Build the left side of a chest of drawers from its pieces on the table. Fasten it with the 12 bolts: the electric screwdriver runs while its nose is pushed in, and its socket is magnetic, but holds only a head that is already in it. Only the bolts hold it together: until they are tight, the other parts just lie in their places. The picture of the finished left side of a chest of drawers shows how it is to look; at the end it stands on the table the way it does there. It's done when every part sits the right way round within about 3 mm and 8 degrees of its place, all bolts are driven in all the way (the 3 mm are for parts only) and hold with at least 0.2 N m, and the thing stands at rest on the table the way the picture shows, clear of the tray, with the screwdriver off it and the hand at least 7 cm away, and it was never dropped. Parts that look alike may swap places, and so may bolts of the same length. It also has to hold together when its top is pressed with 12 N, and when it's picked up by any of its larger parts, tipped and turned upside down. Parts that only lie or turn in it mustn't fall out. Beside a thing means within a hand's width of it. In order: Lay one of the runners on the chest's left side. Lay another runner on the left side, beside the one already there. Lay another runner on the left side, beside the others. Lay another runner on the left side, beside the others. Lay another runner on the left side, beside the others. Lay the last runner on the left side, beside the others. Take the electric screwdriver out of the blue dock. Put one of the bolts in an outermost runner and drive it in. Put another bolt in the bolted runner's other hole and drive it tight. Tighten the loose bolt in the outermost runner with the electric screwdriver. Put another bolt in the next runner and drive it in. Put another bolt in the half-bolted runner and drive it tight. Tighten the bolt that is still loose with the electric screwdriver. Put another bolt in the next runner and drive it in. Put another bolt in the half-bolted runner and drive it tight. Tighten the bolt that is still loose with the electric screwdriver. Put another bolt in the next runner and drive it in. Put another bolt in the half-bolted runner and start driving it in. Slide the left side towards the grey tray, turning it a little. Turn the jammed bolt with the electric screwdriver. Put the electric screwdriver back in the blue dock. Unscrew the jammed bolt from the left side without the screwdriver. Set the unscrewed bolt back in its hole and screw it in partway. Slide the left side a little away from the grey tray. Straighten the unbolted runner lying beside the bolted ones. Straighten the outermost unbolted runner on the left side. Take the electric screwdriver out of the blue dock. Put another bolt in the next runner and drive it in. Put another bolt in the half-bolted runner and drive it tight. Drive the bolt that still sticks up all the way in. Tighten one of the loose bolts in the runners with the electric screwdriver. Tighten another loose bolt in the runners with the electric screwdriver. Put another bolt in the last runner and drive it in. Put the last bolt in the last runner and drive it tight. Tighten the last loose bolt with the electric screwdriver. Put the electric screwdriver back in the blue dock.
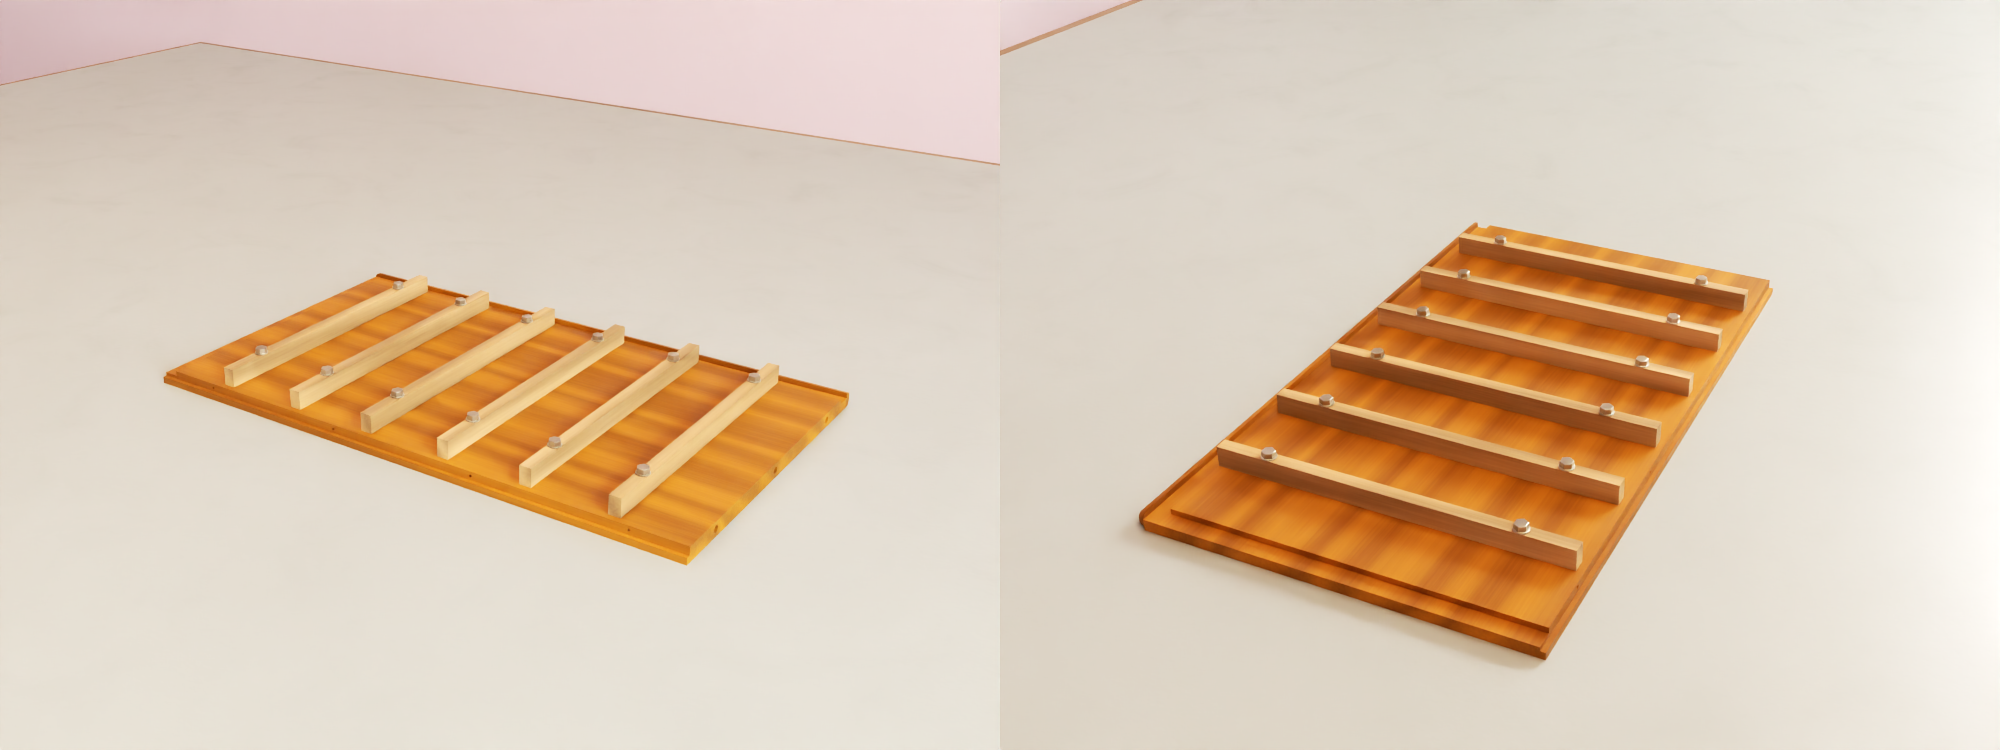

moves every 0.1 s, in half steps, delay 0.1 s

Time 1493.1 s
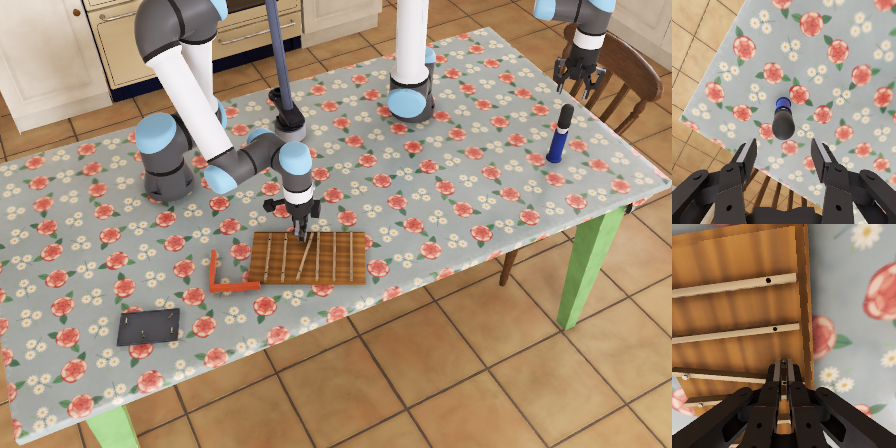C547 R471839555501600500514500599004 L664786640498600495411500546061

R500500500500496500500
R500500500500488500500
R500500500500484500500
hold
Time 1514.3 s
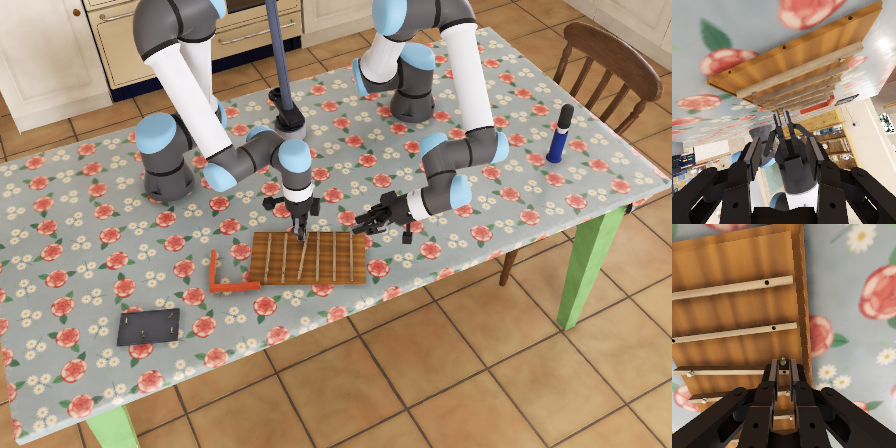C547 R471838555501600499514500599012 L506824549412547508478475406051

L419554515529494508500
L433546514525494507500
L448536510519494506500
L464524508513494506500
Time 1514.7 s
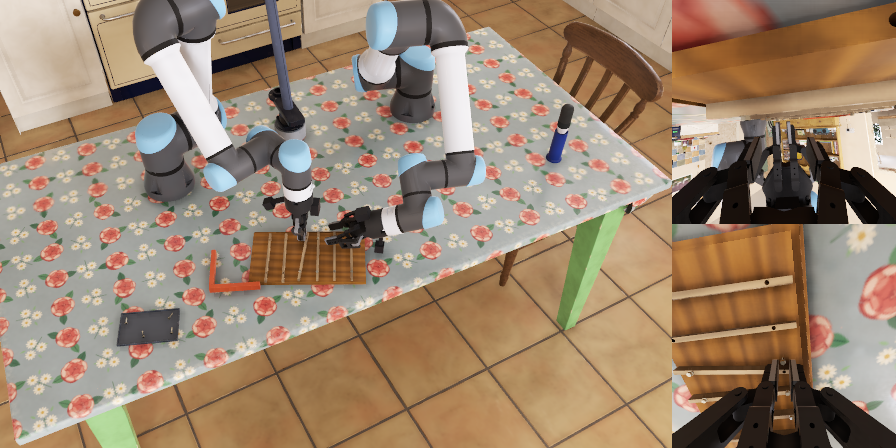C547 R471838555501600499514500599012 L490835552409540513483494402051

L478514506507496503500
L490508502504498502500
hold
hold
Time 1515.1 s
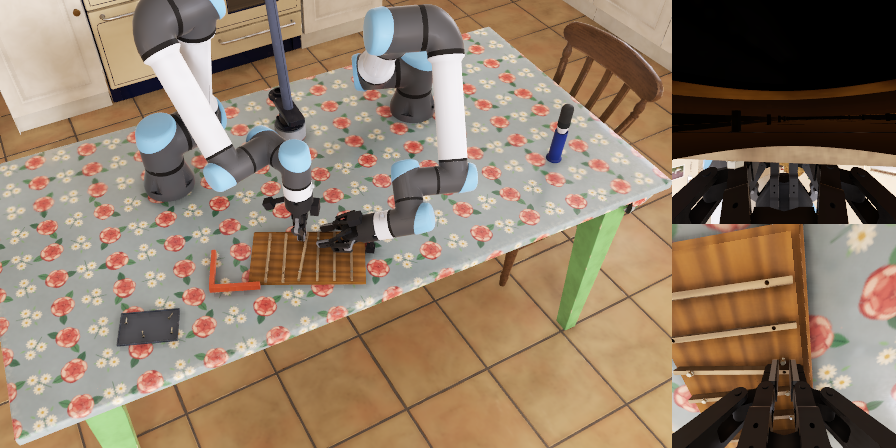C547 R471838555501600499514500599012 L485838553408537513486499401051

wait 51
R497500501
R491502500
R487502499
R492506499
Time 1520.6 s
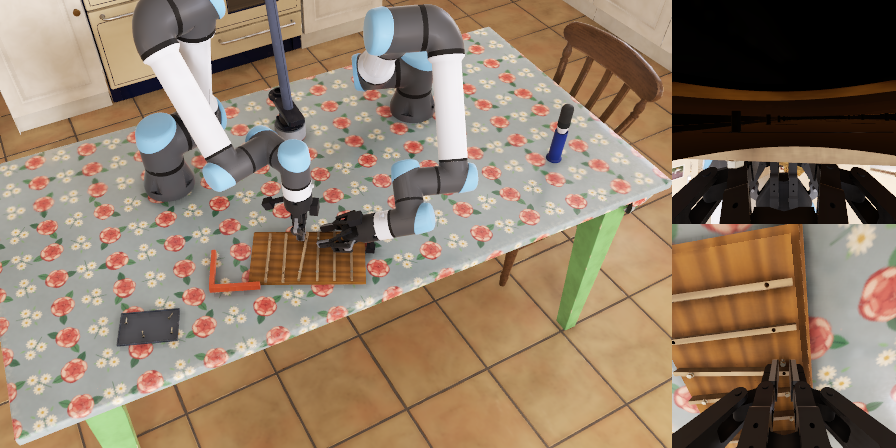C547 R470838555501600499514500599012 L485837553408537513486499401051

R497508501
R500510500
R502506501
R504504500
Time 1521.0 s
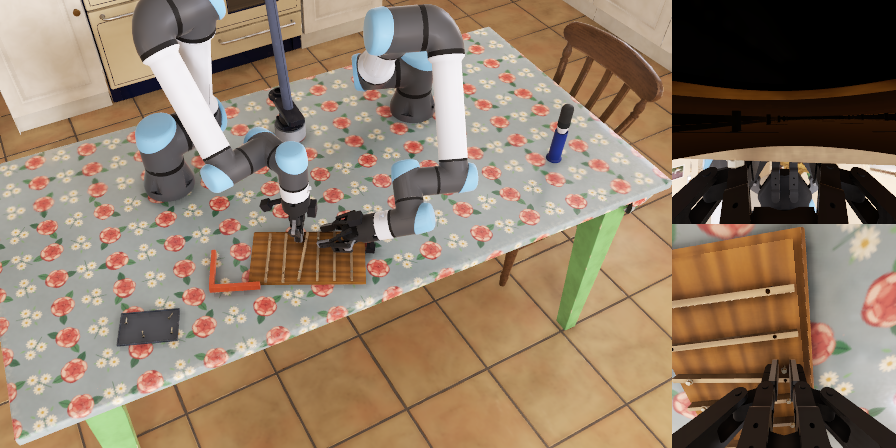C547 R469839555501600499514500599012 L485837553408537513486499401051

R509500500
R511500500
R509500500
R509500500
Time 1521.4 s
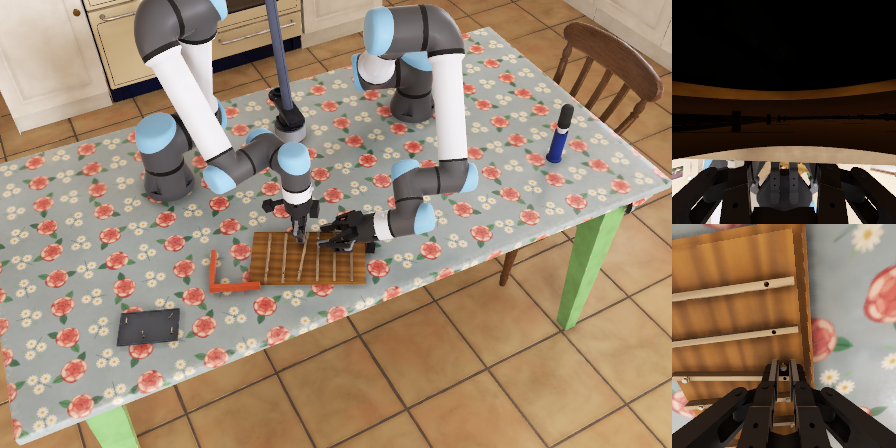C547 R471840555501600499514500599012 L485837553408537513486499401051

R507500499
R500500500
R496498500
R494496499
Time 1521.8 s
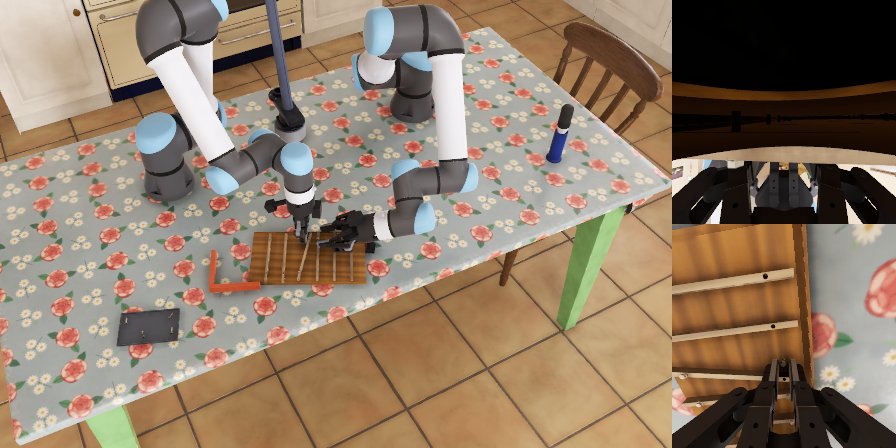C547 R472840555501600499514500599012 L485837553408537513486499401051

R493498501
hold
hold
hold
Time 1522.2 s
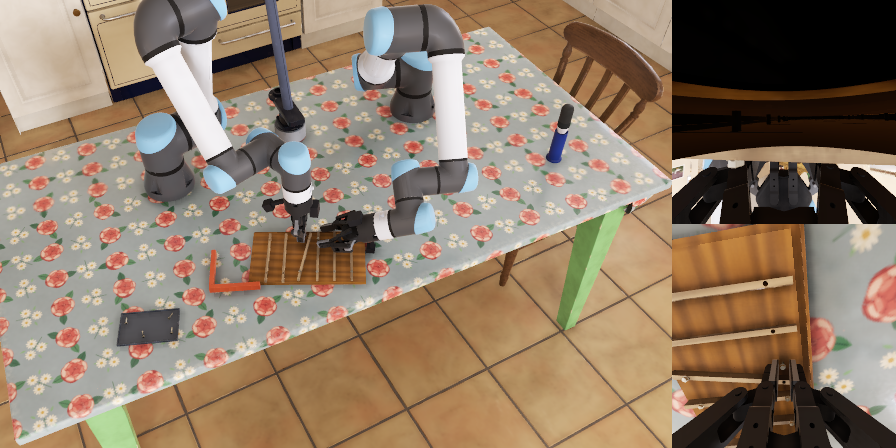C547 R471839555501600499514500599012 L485837553408537513486499401051

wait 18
R498500499500500500488
hold
hold
hold
hold
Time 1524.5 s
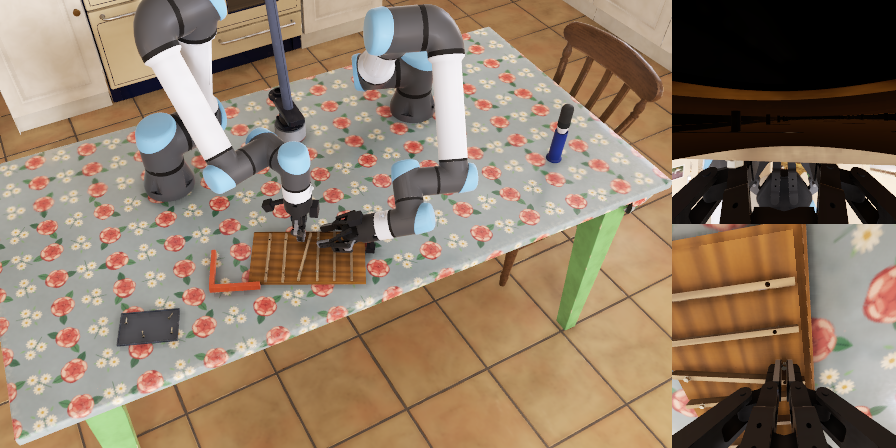C547 R470839555501600499514501599005 L485837553408537513486499401051

hold
hold
hold
hold
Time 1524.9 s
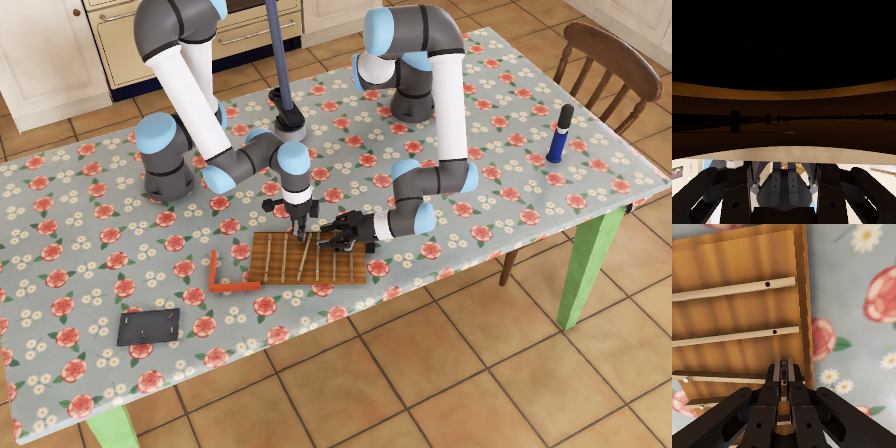C547 R470839555501600499514500599005 L485837553408537513486499401051

hold
hold
hold
hold
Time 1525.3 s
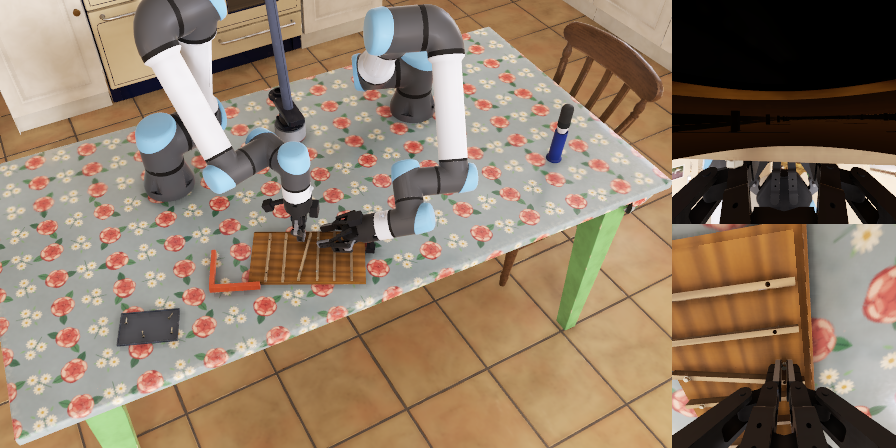C547 R470839555501600499514500599005 L485837553408537513486499401051

hold
hold
hold
hold
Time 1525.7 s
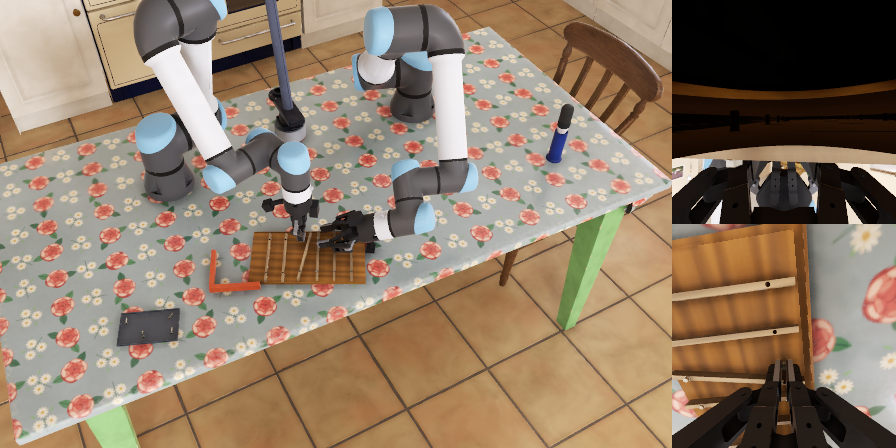C547 R470839555501600500514500599005 L485837553408537513486499401051

hold
hold
hold
hold
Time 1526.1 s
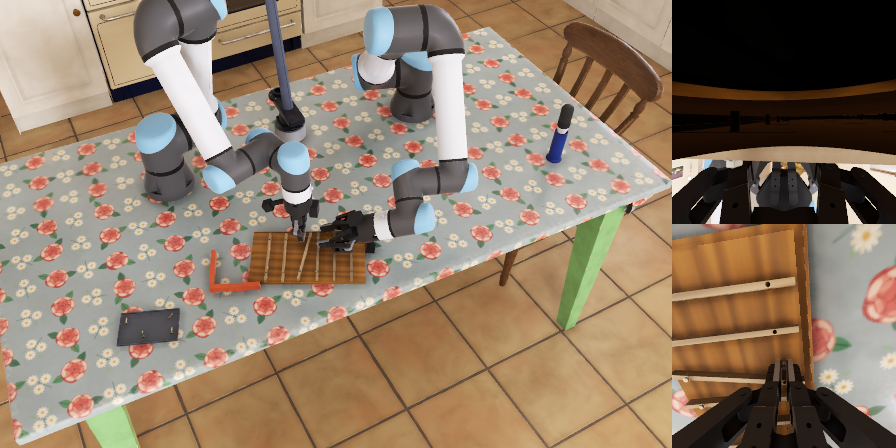C547 R470839555501600500514500599005 L485837553408537513486499401051

hold
hold
hold
hold
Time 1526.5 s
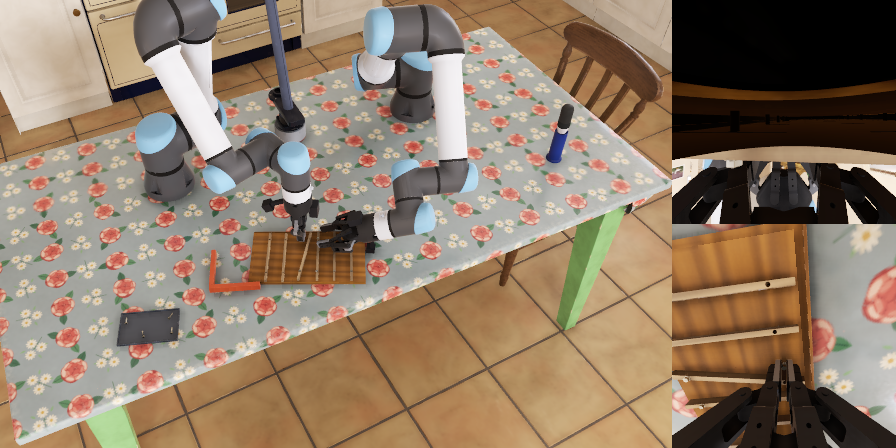C547 R470839555501600500514500599005 L485837553408537513486499401051

hold
hold
hold
hold
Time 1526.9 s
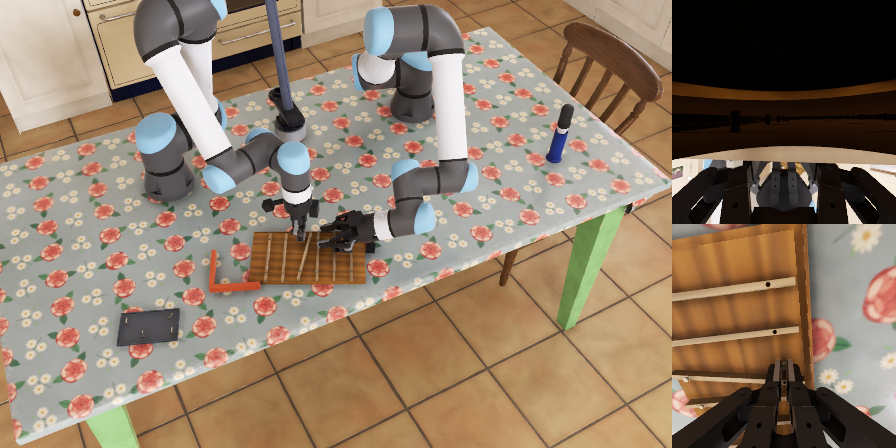C547 R470839555501600500514500599005 L485837553408537513486499401051

hold
hold
hold
hold
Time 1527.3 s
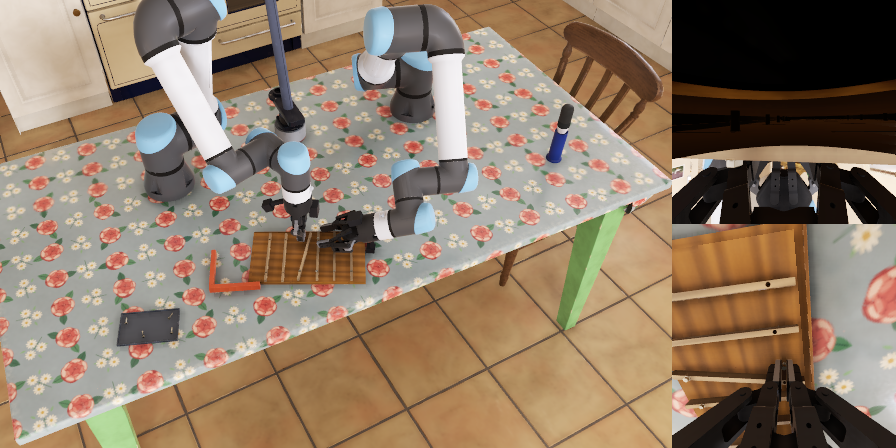C547 R470839555501600500514500599005 L485837553408537513486499401051

hold
hold
hold
hold
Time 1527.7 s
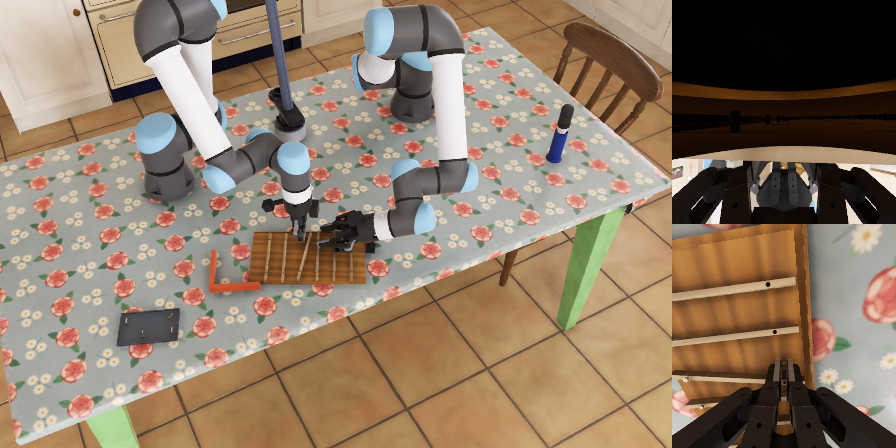C547 R470839555501600500514500599005 L485837553408537513486499401051

hold
hold
hold
hold
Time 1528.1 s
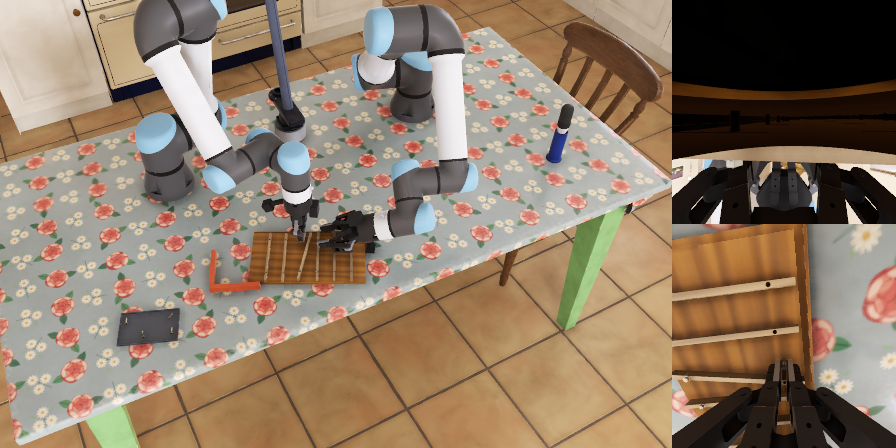C547 R470839555501600500514500599005 L485837553408537513486499401051

hold
hold
hold
hold
